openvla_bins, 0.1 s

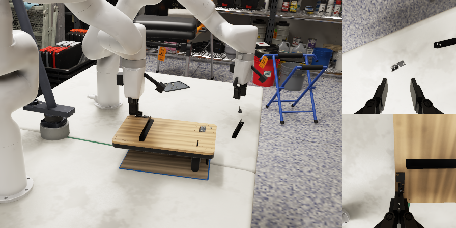R -128 -23 1228, -4 91 40, -16 39 -91, 1. L 299 -95 1544, -5 92 40, -58 30 -76, 45. Camera 610, 5 -91 -40

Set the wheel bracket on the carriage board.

128 129 129 128 128 128 0 128 128 128 128 128 128 129
